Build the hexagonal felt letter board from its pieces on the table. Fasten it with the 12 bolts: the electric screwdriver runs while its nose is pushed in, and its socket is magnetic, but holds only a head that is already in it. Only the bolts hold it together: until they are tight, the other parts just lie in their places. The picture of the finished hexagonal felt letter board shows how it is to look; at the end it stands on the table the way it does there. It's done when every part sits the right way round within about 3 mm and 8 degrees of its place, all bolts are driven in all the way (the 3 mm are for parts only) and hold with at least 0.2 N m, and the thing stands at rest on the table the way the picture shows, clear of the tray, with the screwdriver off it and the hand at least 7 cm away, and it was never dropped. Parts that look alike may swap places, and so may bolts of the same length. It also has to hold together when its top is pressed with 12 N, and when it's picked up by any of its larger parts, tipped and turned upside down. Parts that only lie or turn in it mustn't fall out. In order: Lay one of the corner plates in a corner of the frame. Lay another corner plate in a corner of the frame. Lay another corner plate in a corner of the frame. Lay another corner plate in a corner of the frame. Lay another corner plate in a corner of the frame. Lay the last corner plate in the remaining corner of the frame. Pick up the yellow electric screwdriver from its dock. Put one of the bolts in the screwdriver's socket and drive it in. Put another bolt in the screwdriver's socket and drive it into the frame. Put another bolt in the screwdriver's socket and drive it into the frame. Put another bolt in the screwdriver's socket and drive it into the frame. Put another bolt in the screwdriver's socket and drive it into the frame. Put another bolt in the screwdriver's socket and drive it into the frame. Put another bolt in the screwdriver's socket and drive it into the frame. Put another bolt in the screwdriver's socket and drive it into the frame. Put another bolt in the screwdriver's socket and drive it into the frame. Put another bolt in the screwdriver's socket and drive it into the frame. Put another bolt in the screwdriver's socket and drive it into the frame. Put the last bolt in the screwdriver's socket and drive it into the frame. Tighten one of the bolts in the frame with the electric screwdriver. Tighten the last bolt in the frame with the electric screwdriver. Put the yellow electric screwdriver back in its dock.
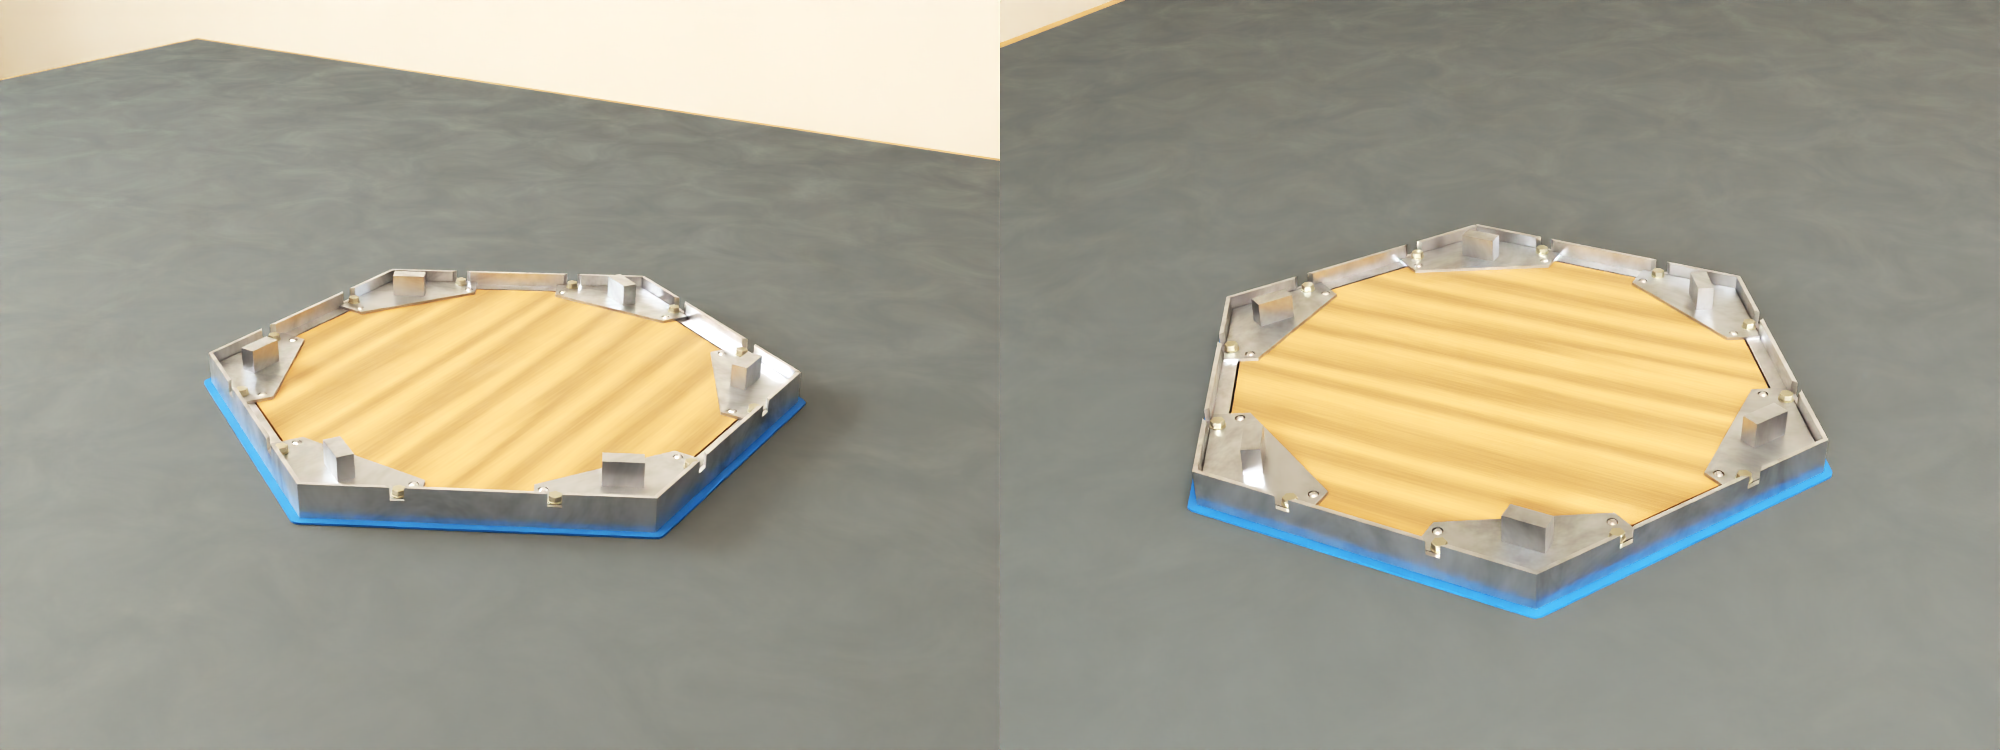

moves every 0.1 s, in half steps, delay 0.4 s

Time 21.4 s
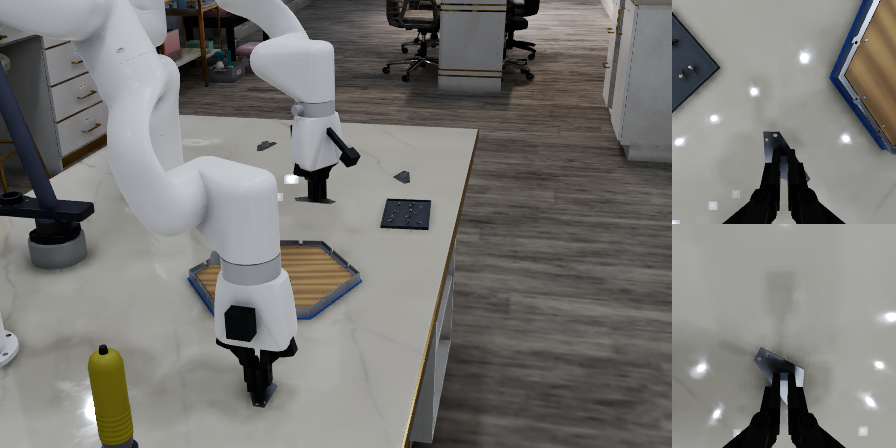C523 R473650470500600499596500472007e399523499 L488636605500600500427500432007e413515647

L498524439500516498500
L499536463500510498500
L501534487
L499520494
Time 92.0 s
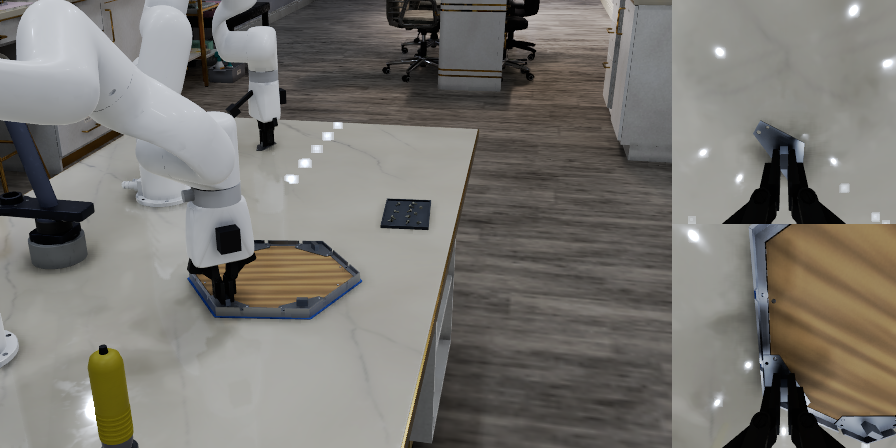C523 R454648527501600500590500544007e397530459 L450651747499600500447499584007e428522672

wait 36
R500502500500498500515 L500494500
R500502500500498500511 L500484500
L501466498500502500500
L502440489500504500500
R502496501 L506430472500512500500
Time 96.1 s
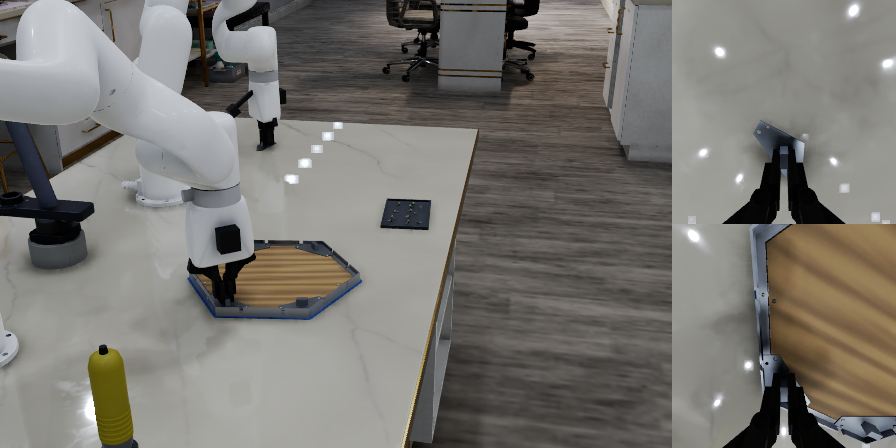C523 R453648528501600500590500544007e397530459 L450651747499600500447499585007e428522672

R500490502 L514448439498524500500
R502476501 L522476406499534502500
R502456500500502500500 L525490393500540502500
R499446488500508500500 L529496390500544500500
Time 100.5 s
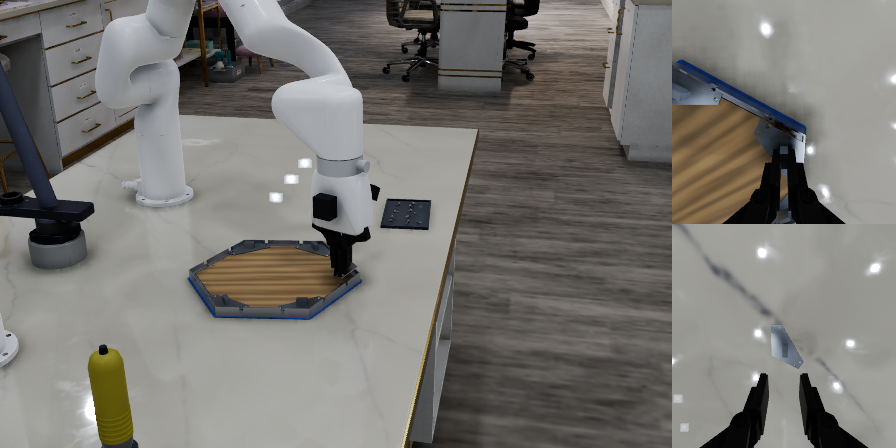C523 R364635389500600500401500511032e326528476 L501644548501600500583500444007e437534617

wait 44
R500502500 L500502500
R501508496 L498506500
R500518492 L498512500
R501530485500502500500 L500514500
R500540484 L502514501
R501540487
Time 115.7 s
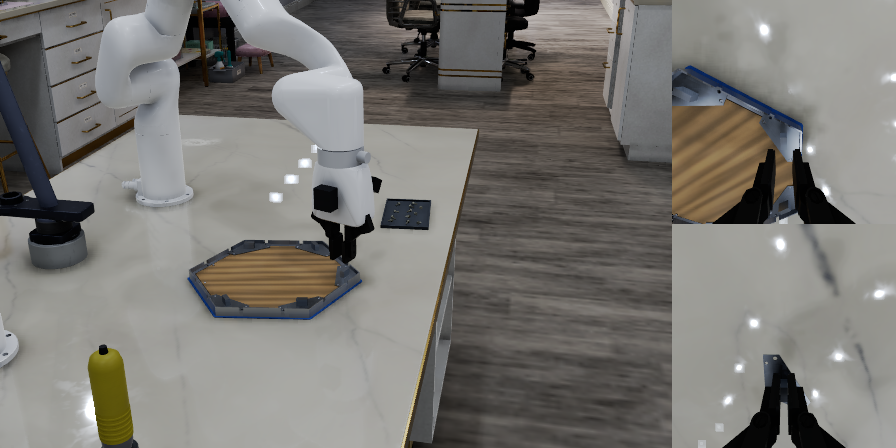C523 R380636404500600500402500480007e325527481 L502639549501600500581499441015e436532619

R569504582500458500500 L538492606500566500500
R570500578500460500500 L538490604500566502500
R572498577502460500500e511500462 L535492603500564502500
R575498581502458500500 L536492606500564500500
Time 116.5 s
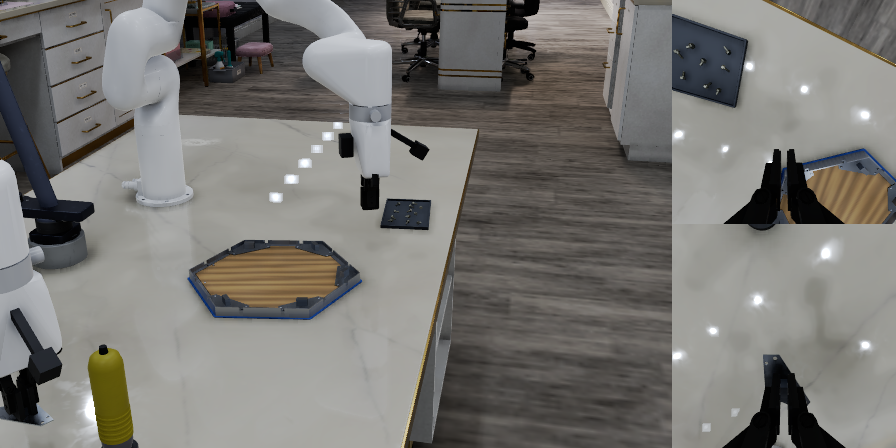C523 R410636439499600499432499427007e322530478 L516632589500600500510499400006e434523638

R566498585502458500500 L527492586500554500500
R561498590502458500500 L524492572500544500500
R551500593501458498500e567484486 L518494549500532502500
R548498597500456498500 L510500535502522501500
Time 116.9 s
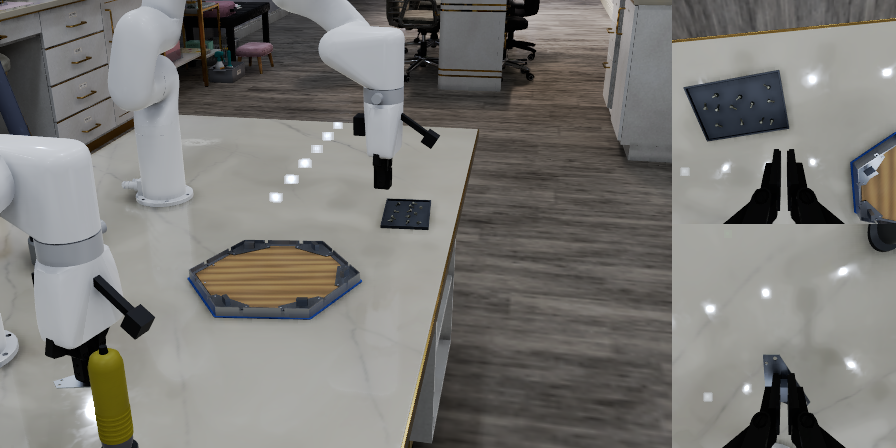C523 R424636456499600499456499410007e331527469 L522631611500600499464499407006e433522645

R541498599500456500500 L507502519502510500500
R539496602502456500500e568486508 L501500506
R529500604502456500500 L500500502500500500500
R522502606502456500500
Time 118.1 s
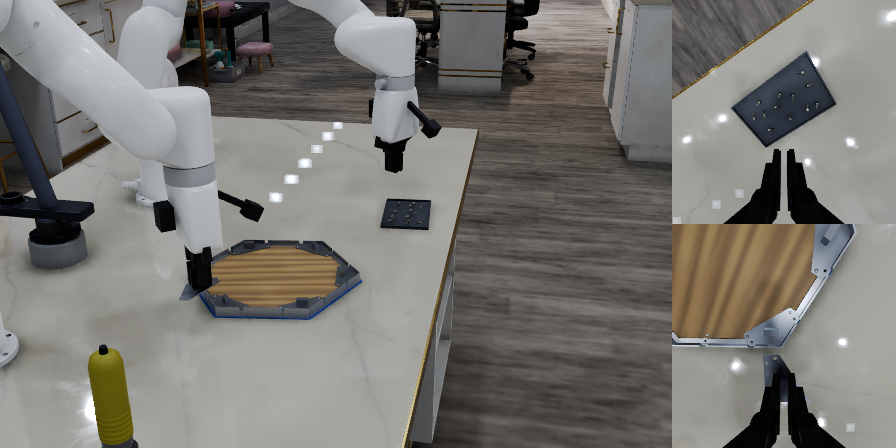C523 R446636523500600499553499415007e373516479 L528629629500600500431499427006e435522649

R488516577500470500500
R492532551500480500500
R495536524502490500500
R499528506
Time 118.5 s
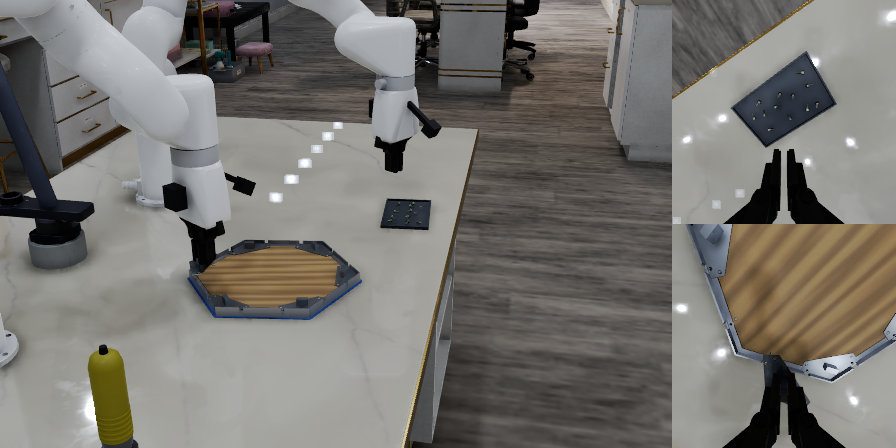C523 R444636542500600499573499431007e376515490 L528629629500600500431499427006e435522649

R503516497
hold
hold
hold
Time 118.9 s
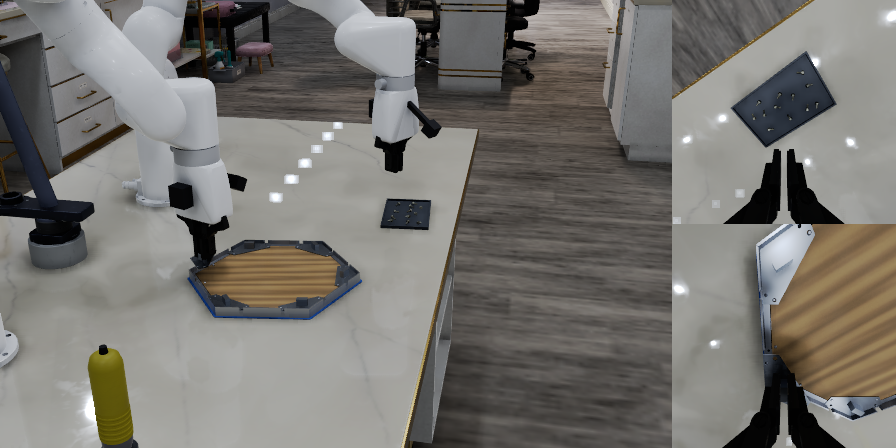C523 R442642555500600499583500445007e375516508 L528629629499600500431499427006e435522649

hold
hold
hold
hold
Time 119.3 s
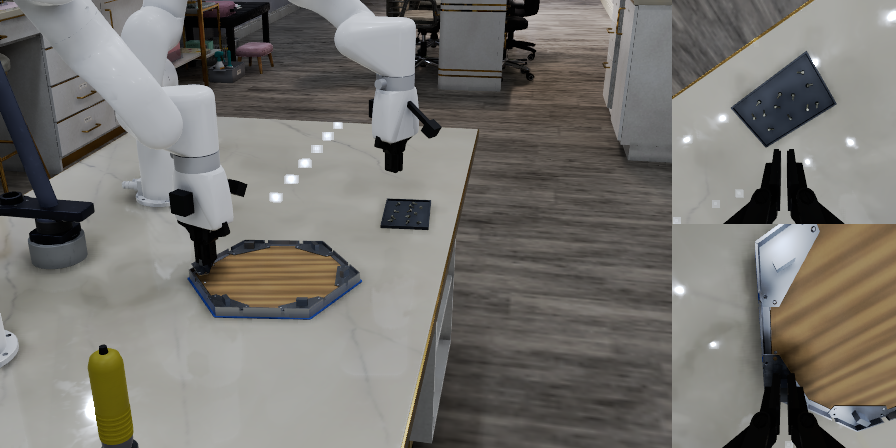C523 R442644555500600500583500444007e375517510 L528629629499600500431499427006e435522649

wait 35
R500504500
R500510500
R500514500
R500512498
R498510499e496504517
R496508499
R496504501
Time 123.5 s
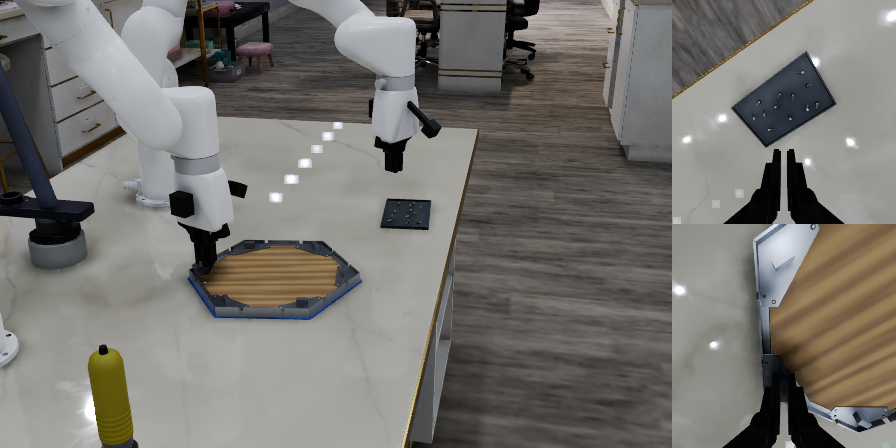C523 R442645555500600500583500444007e375517511 L528629629499600500431499427006e435522649

R498500500
R498502500
R498504500
R498506500
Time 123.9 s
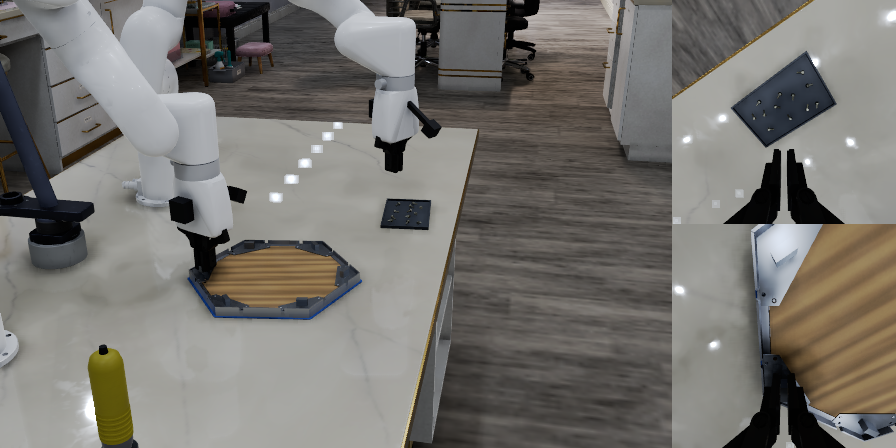C523 R442647555500600500583500444007e374518514 L528629629499600500431499427006e435522649

hold
R500504500
hold
R498502500
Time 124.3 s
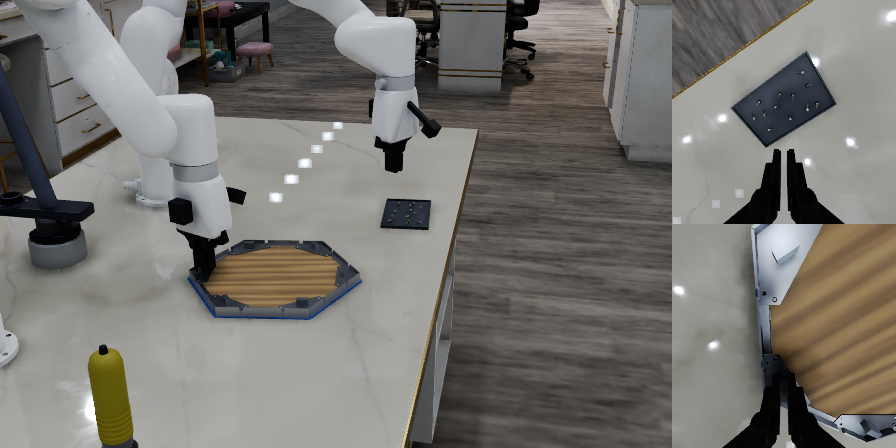C523 R441648554501600500583499444007e374518515 L528629629499600500431499427006e435522649

hold
hold
hold
hold
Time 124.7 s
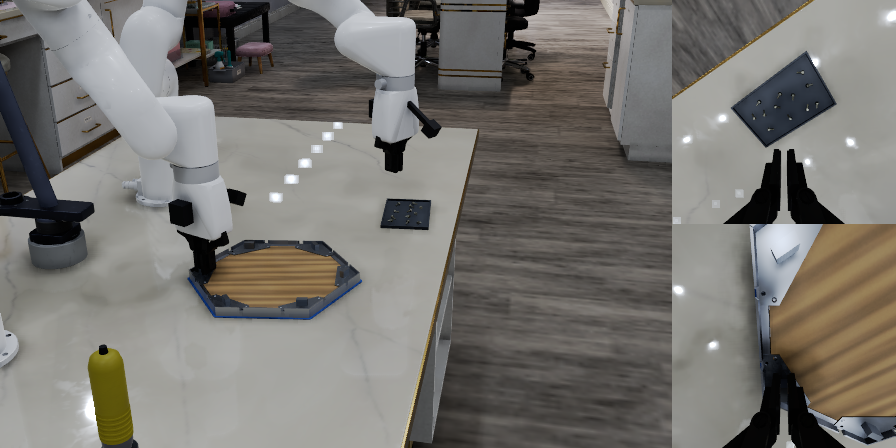C523 R442648554500600500583500444007e374519515 L528629629499600500431499427006e435522649

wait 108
R498502500500500500514
R498502500500500500511
hold
hold
hold
hold
hold
hold
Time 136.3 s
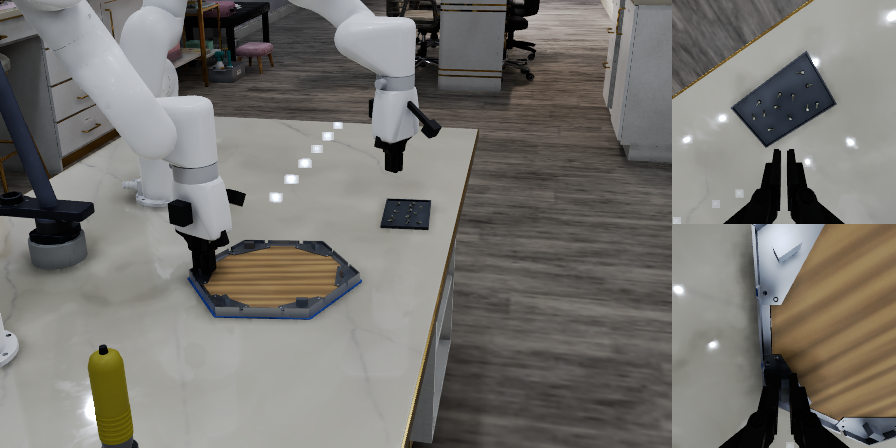C523 R441648555500600500583499444014e374519516 L528629629499600500431499427006e435522649

hold
R500494500
R500484500
R500466500
R505450497500500502540
R520444483500494502540
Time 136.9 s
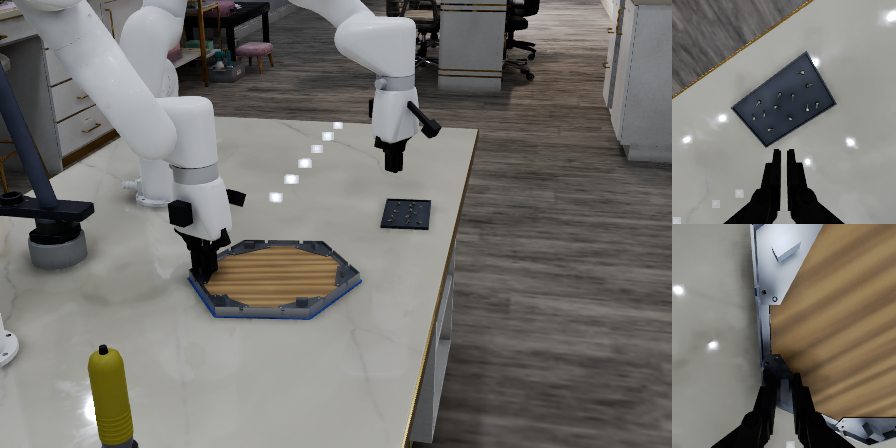C523 R441648554501600500583499444017e374519516 L528629629499600500431499427006e435522649

R539448466500490500540
R558464449498484500540
R572478439498478500540
R578486432498476500500
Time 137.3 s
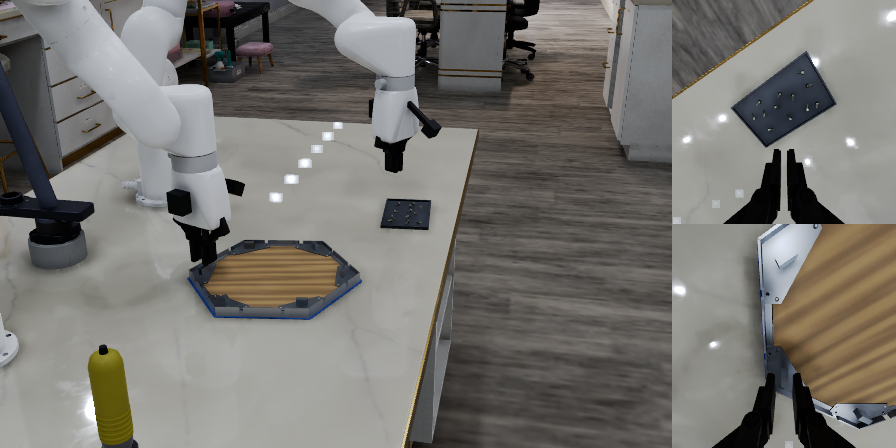C523 R442642554500600500583500444018e375516507 L528629629499600500431499427006e435522649

R582484429500476500500
R580482431500474500500
R587480427500474500500e524516556
R587480427500474500500
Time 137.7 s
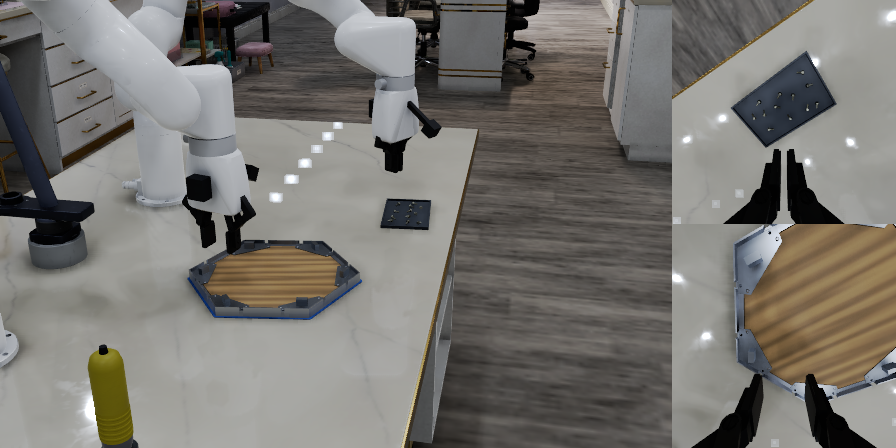C523 R453634545500600500589499455048e376516500 L528629629499600500431499427006e435522649

R585480428500476500500
R580478421500476500500
R568476418500476500500
R556470410500480498500e535512500
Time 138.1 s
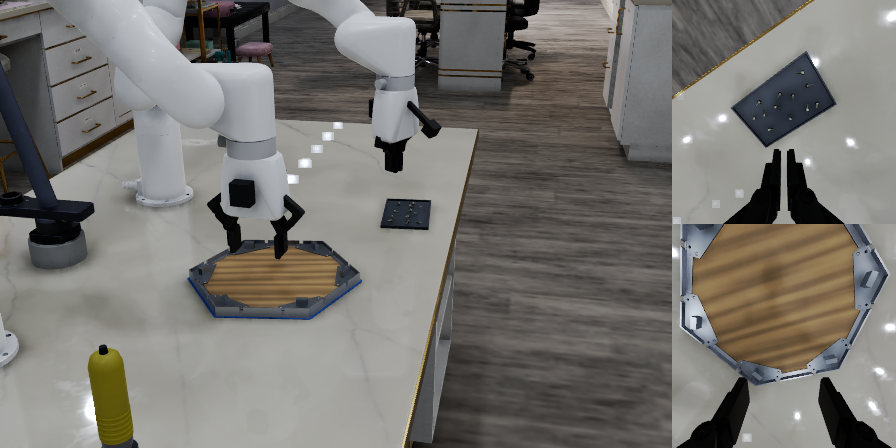C523 R470630530500600500596500472070e380518510 L528629629500600500431499427006e435522649

R545466405500482498500
R531458400500484500500
R514456398500488500500
R492452401500490500500
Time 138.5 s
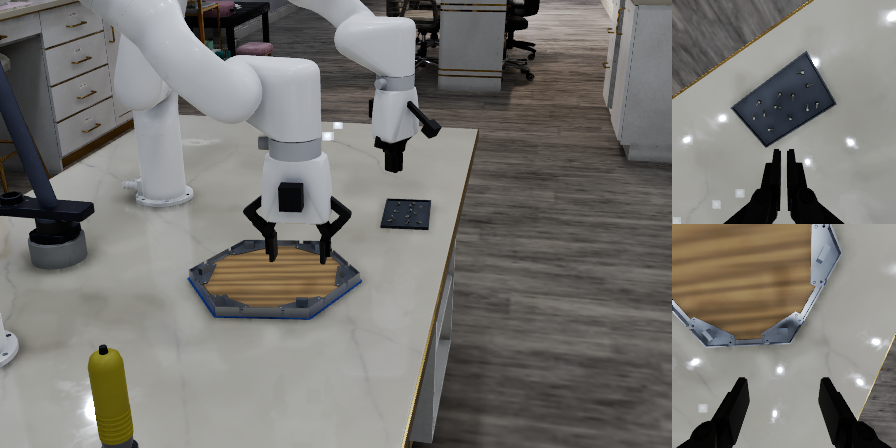C523 R487625513500600500599500490070e389522515 L528629629500600500431499427006e435522649

R474450401500494500500e476480459
R460450411500496500500
R451450417
R448448412
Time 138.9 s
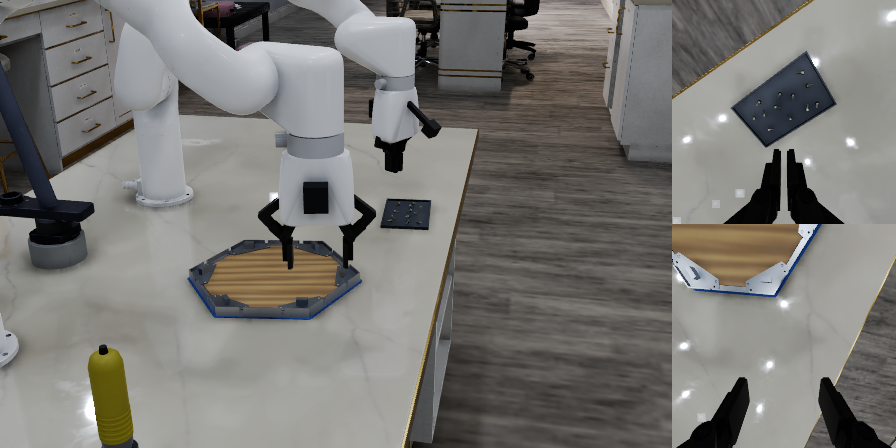C523 R493617493500600500600500502070e394523511 L528629629500600500431499427006e435522649

R448450414
R447448418
R444446415
R444448413e439504428
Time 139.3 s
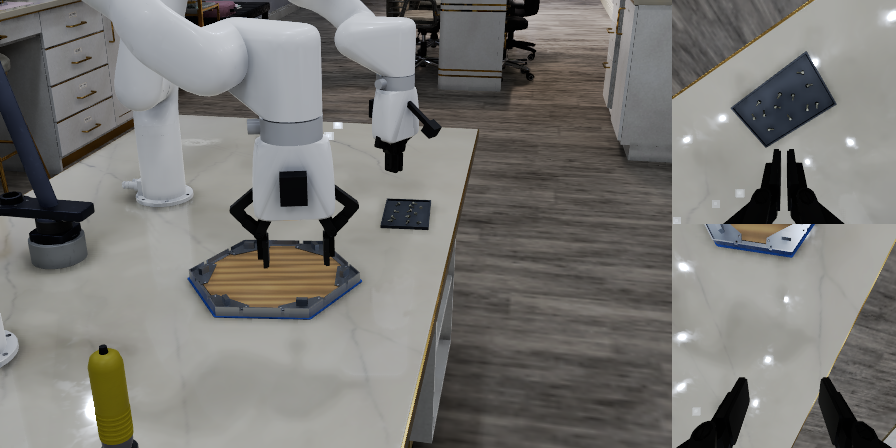C523 R486606473501600500600499506070e386518500 L528629629499600500431499427006e435522649

R449454416
R449462416
R448466414
R443478409
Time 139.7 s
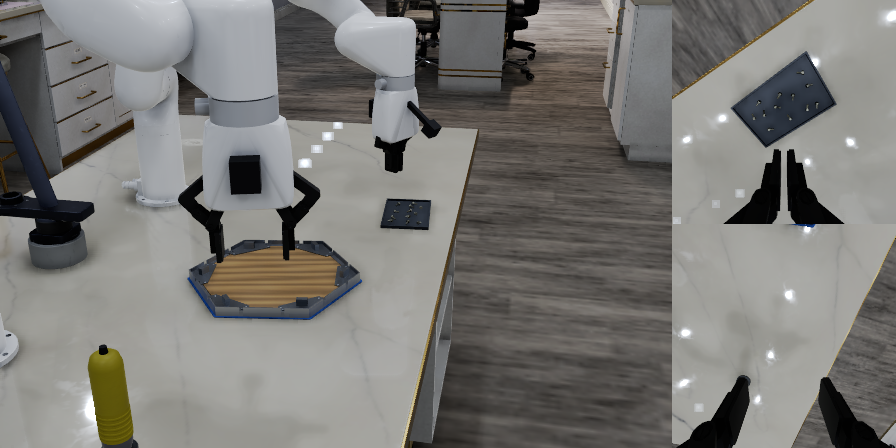C523 R473594452501600500600499505070e370516479 L528629629499600500431499427006e435522649

R446490412
R443498411e479508480
R444498413
R452500427
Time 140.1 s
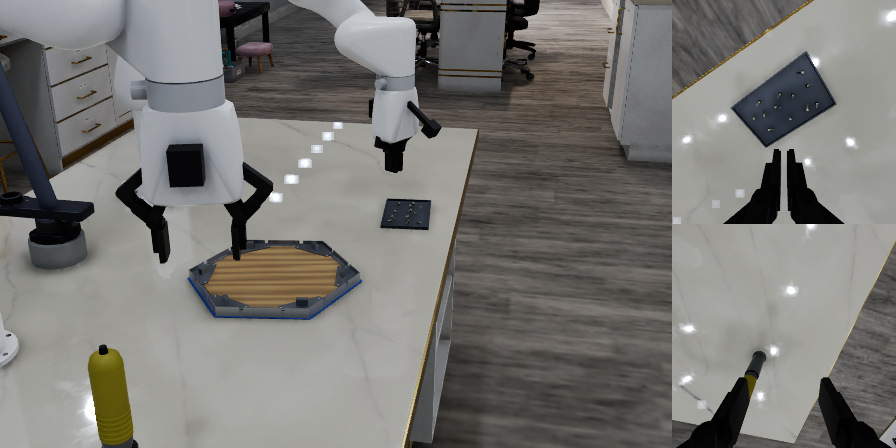C523 R461586433501600500600499505070e362517473 L528629629499600500431499427006e435522649

R461500442
R473500457
R487498472
R495498489
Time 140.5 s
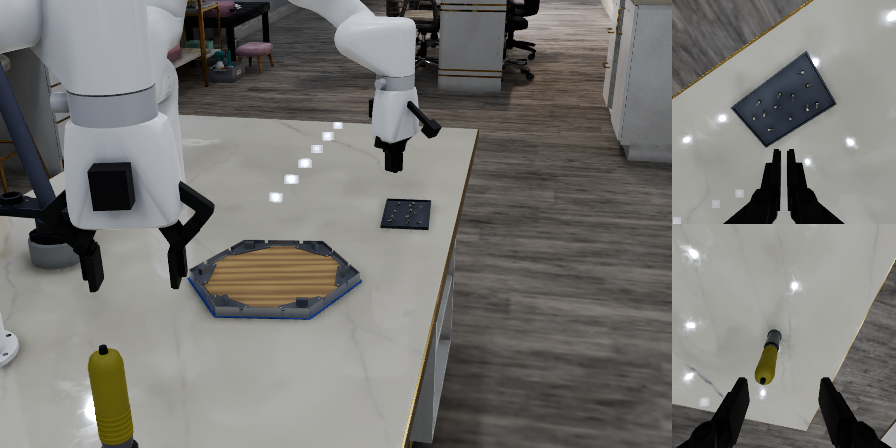C523 R450585414500600500600500505070e358518469 L528629629499600500431499427006e435522649

hold
hold
hold
hold
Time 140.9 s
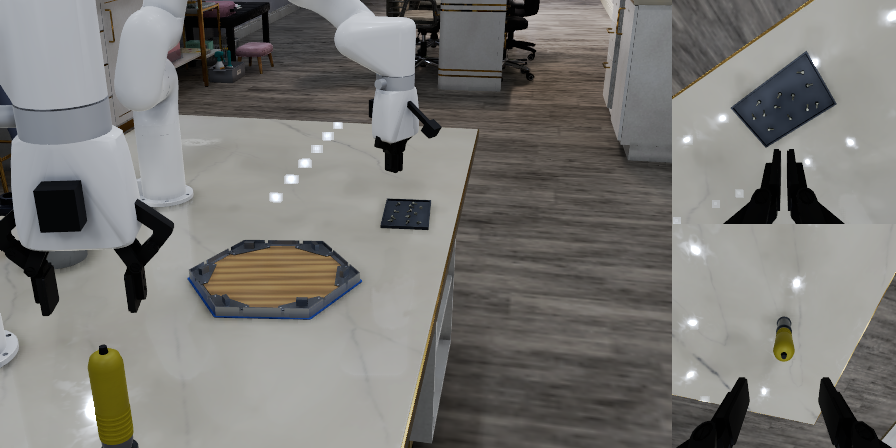C523 R445585407500600500600500505070e358519468 L528629629499600500431499427006e435522649

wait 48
R500502500500500500480
R500508502 L500500500498494500500
R499518504 L500500502499484502500
R500536508 L499502504497468505500
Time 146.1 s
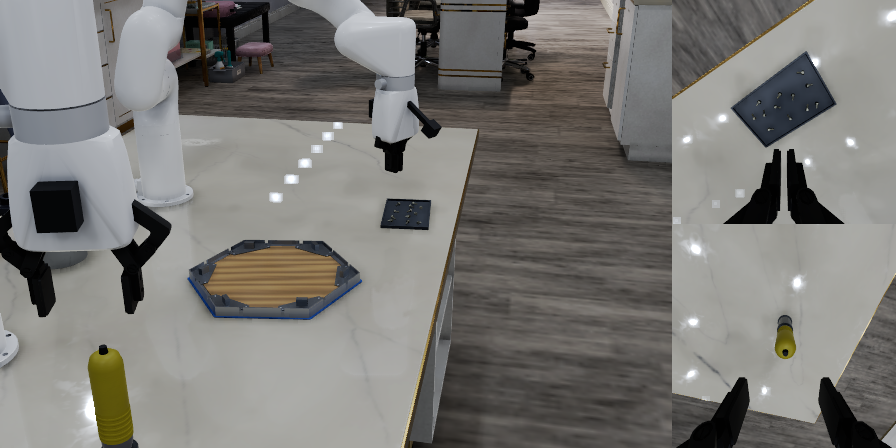C523 R444585406500600500600500505070e358519468 L528629629499600500431499427006e435522649

R503554512 L499502502494450508500
R503562512 L499504504495434512500
R502558508 L501504506496424515500
R499554504 L499506504496422517500
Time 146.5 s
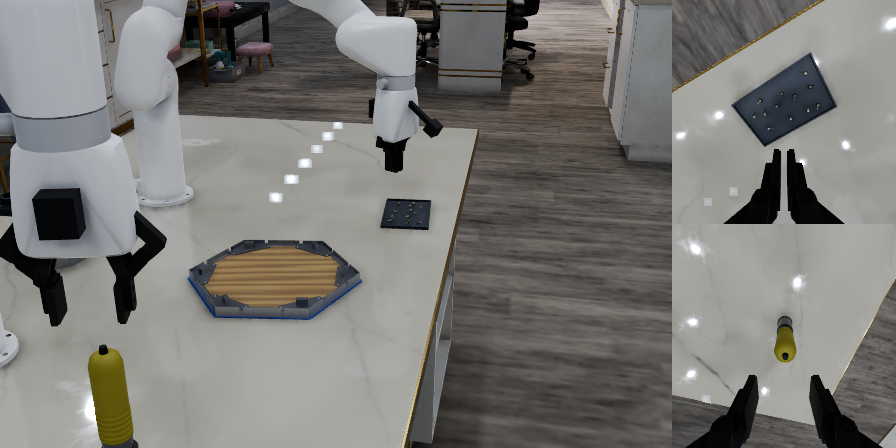C523 R444588407500600500600500505049e358519468 L528629629499600499438498422006e435522649

R499554506 L499506504496420517500
R498554500 L499504504498420519500
R500550498 L499506504501422522500
R500538500 L501518504503428522500
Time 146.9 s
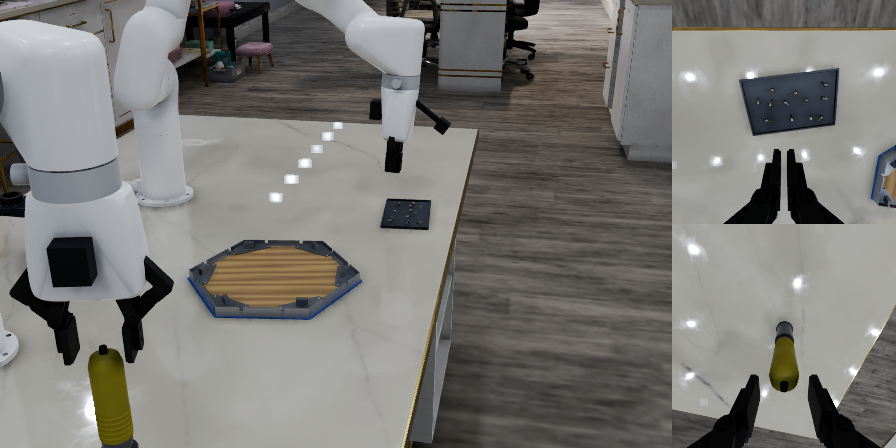C523 R445601409500600500600500505050e358519467 L528630630491599492490491401006e438524649

R500524500500500498460 L499534506503436520500
R502512501500500498460 L499546504503458514500
R500504500500500500460 L502546501501478506500
R500500502500500500500 L501540496500492502500
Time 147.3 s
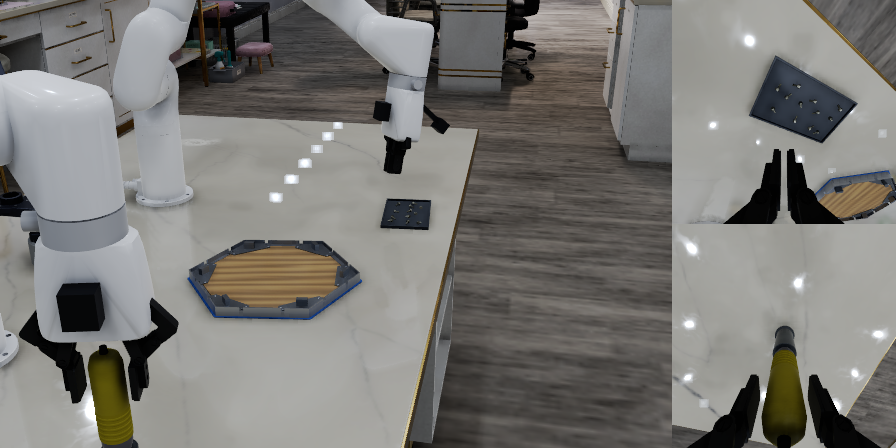C523 R444612409500600500600500505050e360520465 L528632631483597484547494412006e443527649

R500498500500500500460 L500528500
R500500500500500500466 L500512500500500500500
hold
L500500500
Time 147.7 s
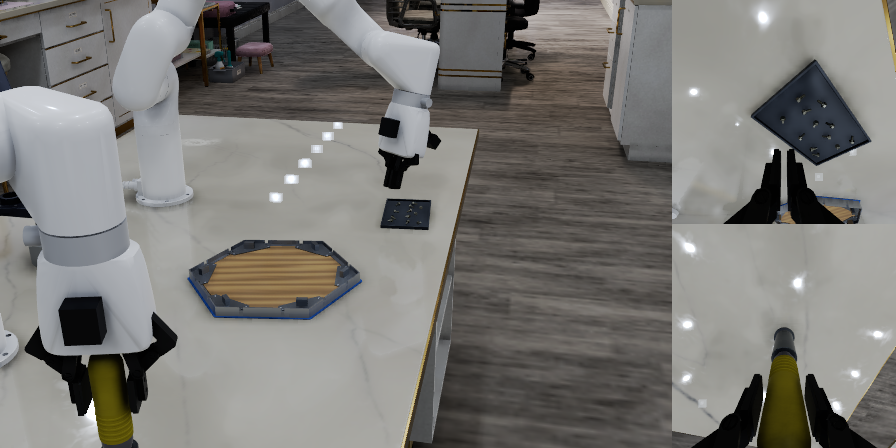C523 R445613409500600500600500505039e360520464 L528641632480596482564499424006e447530648

hold
hold
hold
hold
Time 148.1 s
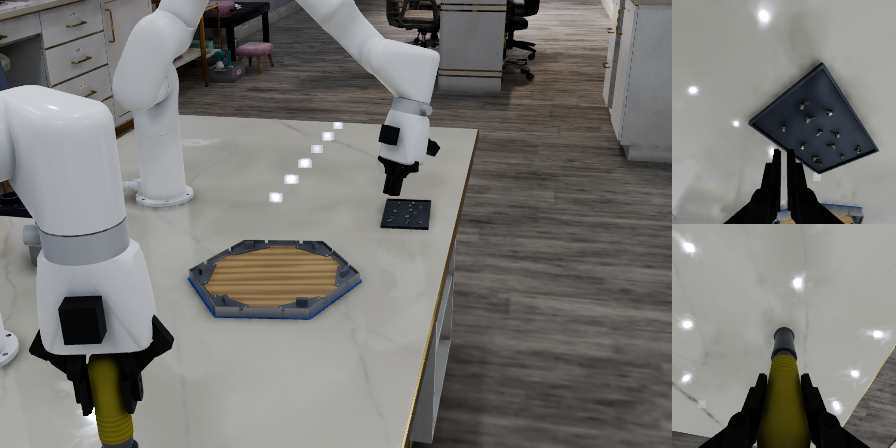C523 R445613409500600500600500505034e360520465 L528644632480596482565499424006e448531648

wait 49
R500492502 L500506502
R499478502 L501512504
R500452502 L503520505
R504426499 L506524507
R505410497 L505522505
R503406495 L503514503
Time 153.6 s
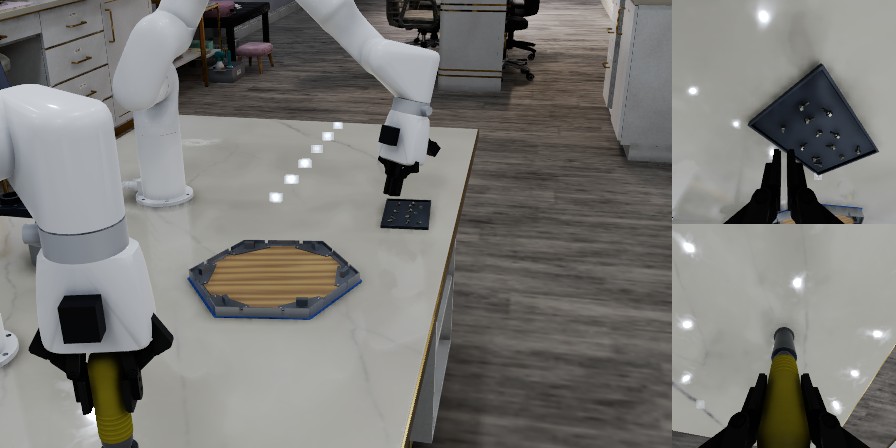C523 R444612410500600500600500505034e359520465 L528645632479596482565499424006e449531648

R499412496 L502508501
R500422498 L500510502
R500440508500498500500 L500508500
R503456522500496500500
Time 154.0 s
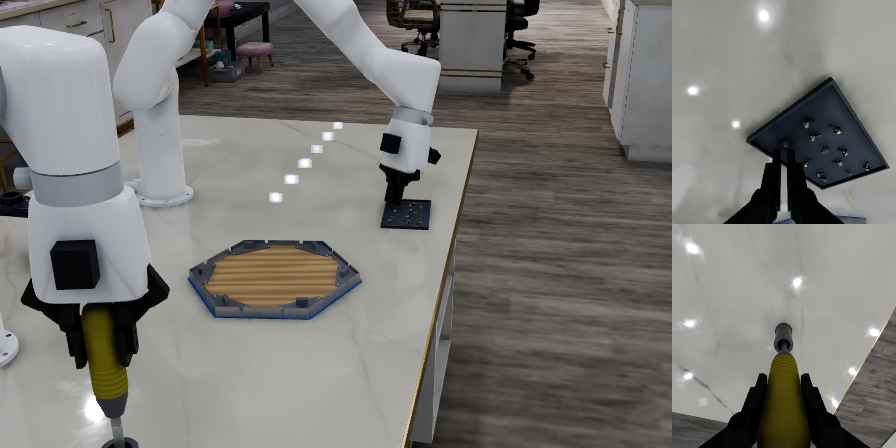C523 R445597410500600500600500505034e357519468 L529649633479596482565499424006e451533648

R508478550500488500500
R512492573500482500500
R514502593500478502500
R518502601500476500500
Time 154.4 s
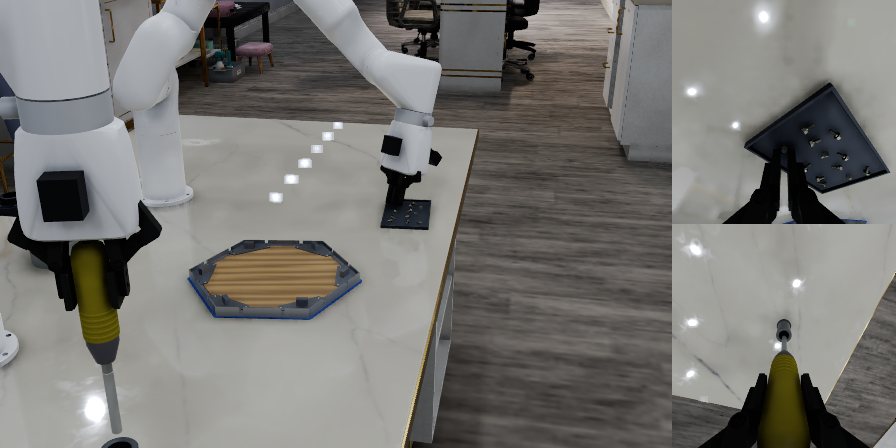C523 R445582411500600500600500507034e355519469 L530650633480596482565499424007e452534648

R519504604500472500500
R519504604502472500500
R520502606502472501500
R519502604500474502500
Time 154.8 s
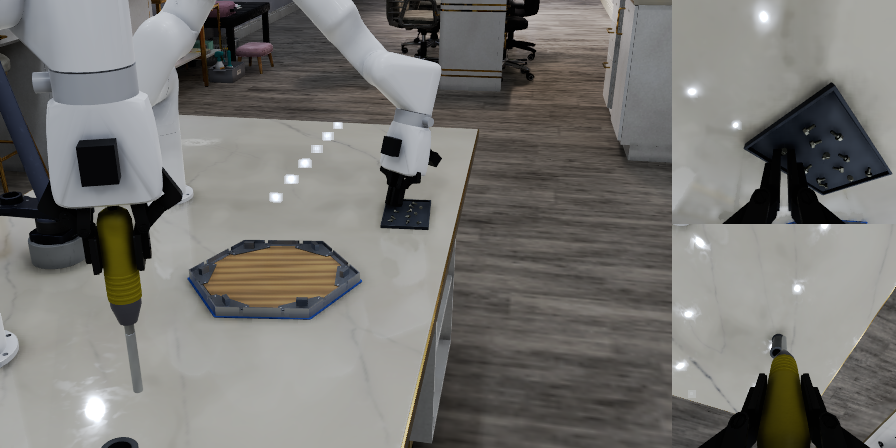C523 R447582427500600500598500519034e350520469 L529650633480596482565499424007e452534648

R517500605500474500500e500504490
R514500601502474500500
R514498601502474500500
R516498607500472500500
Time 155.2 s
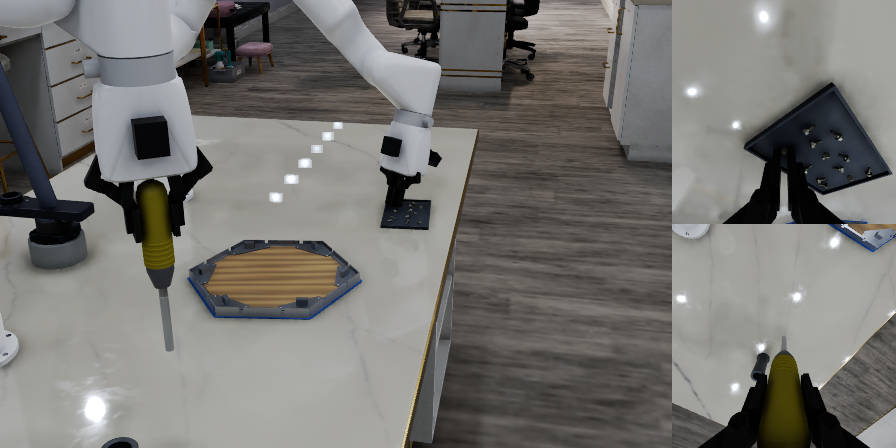C523 R452583452500600500591500541034e347521468 L529650633480596482565499424007e452534648

R517496603500474500500
R516496593500476500500 L500500500
R515496579502480500500
R513496563500482500500
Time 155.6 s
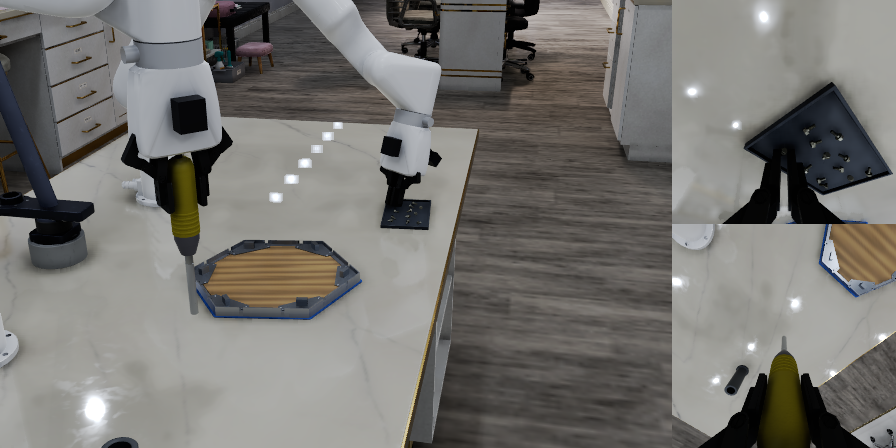C523 R455583474500600500581500558034e349521467 L529650633480596482565499424007e452534648

R510496541502488500500
R505498528500494500500
R501498512500498500500
R499498506
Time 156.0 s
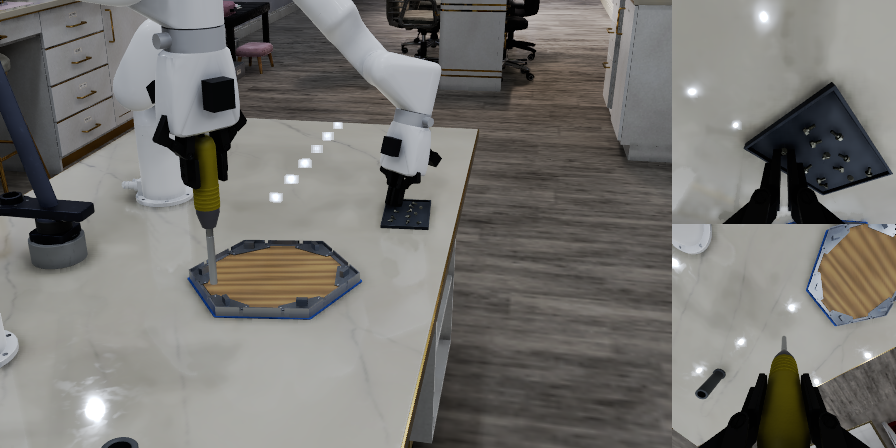C523 R458583491500600500571500570034e354519469 L529650633480596482565499424007e452534648

hold
hold
hold
hold
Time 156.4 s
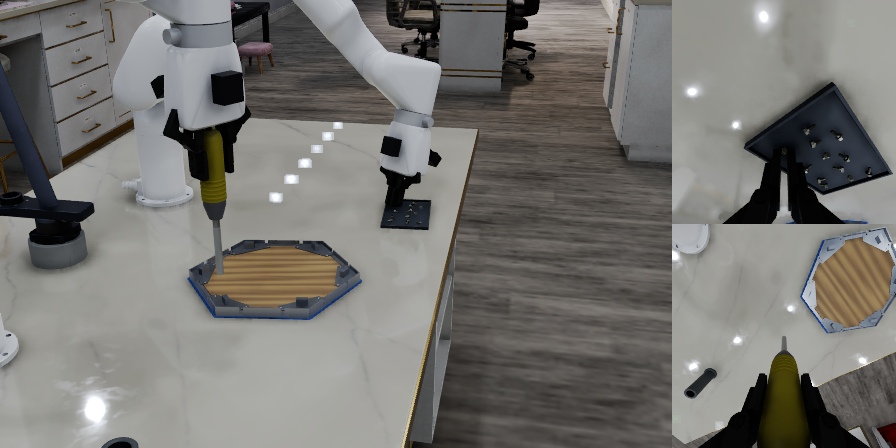C523 R458583495500600500569500573034e355519470 L529650633480596482565499424007e452534648

hold
L500502500500500500495
hold
hold
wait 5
